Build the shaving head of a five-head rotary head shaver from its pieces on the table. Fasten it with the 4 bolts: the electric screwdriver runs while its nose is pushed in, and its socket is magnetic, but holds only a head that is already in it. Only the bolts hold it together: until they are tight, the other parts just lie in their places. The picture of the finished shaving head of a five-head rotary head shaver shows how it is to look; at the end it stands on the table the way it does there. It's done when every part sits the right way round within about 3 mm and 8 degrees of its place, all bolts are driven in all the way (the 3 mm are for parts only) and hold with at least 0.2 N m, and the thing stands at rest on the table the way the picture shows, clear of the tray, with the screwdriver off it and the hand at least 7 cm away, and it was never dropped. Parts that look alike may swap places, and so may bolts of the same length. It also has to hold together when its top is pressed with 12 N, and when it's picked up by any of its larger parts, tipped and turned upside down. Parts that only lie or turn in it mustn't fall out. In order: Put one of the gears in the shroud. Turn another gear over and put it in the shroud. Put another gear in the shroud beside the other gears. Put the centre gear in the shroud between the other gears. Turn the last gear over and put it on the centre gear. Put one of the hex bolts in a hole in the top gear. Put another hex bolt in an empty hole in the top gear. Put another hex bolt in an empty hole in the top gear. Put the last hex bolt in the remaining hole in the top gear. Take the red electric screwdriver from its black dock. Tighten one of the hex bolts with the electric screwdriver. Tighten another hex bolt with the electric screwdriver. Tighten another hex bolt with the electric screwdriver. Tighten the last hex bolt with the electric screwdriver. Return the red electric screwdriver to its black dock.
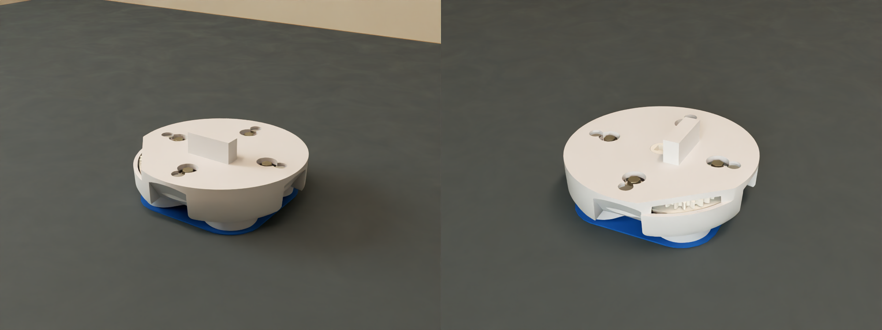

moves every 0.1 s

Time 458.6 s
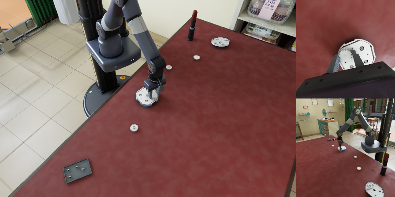C552 R508735439497600499417497445041e475615485

R502501497499500499500
R501501498
R500501500
R499501501
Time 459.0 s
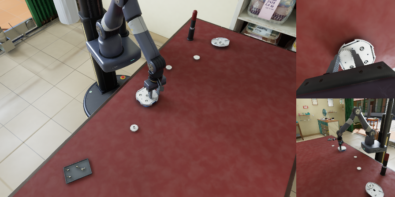C552 R508735439498600498417497445041e474615485

R498501501
hold
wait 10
R498501502
hold
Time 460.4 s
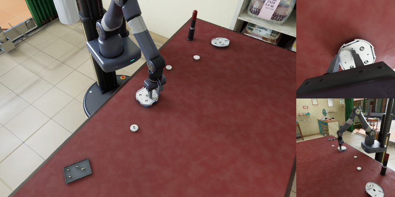C552 R508735439498600497417497445041e474614486

hold
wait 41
R498501501501500501515
R498501501501500501506
R498500501
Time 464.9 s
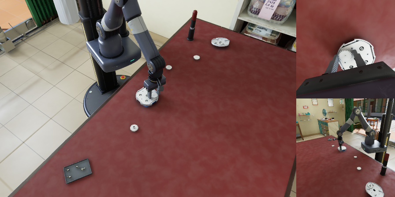C552 R508735439498600498417497445047e474614485

R499499501500500501500
R498498501499501502500
hold
hold
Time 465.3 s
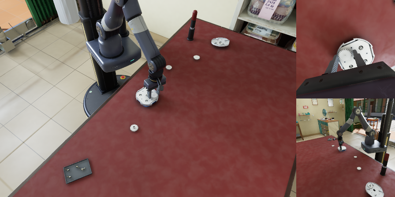C552 R507735439496600497416495446047e474614486

R499500500
hold
hold
hold
hold
R499499501
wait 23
R500499500501499499500
R500499500502496497500
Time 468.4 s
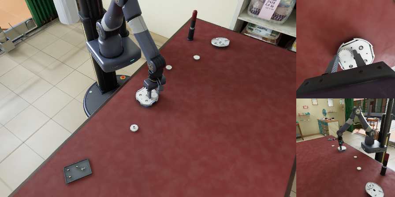C552 R508735439497600498417497444047e474614486

R500499500503495496500
R500498500
hold
hold
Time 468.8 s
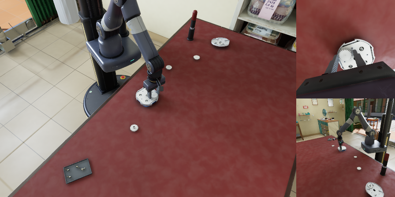C552 R508735439500600500419500441047e473614485

R499500501500500500460
R499500501500500500460
R499500500500500500460
R499499500500500500490
R499499500500500500490
R499500500500500500490
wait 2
